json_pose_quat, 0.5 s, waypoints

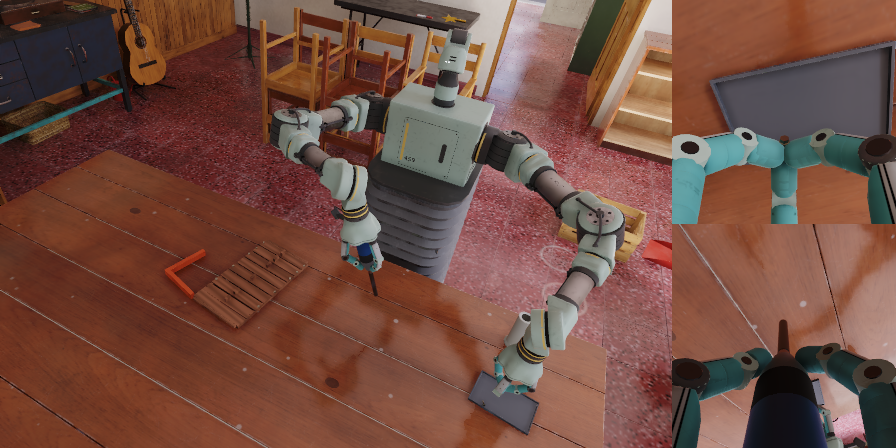R 524 12 223, -8 29 -95, -57 77 28, 21, tips 0 -19 146, 17 8 146, -17 8 146. L 570 406 49, 2 -8 -100, -17 98 -8, 0, tips 0 8 132, 7 -4 132, -6 -3 132. Base. Camera 1289 244 997, -71 -30 -64, -45 89 8
{"right": {"position": [0.524, 0.012, 0.223], "rotation": [0.007, -0.303, 0.941, 0.153], "gripper": 0.021, "thumb": [0.000, -0.019, 0.146], "index": [0.017, 0.008, 0.146], "middle": [-0.017, 0.008, 0.146]}, "left": {"position": [0.570, 0.406, 0.049], "rotation": [0.006, -0.085, 0.996, -0.039], "gripper": 0.000, "thumb": [0.000, 0.008, 0.132], "index": [0.007, -0.004, 0.132], "middle": [-0.006, -0.003, 0.132]}, "base": [0.000, 0.000, 0.000]}

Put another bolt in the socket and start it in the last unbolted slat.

{"right": {"position": [0.524, 0.013, 0.223], "gripper": 0.006, "thumb": [-0.002, 0.000, 0.136], "index": [-0.010, -0.006, 0.126], "middle": [0.012, -0.006, 0.126]}, "left": {"position": [0.556, 0.320, 0.053], "rotation": [0.104, 0.420, 0.890, -0.142], "thumb": [0.000, 0.005, 0.131], "index": [0.003, -0.001, 0.129], "middle": [-0.001, -0.001, 0.129]}}
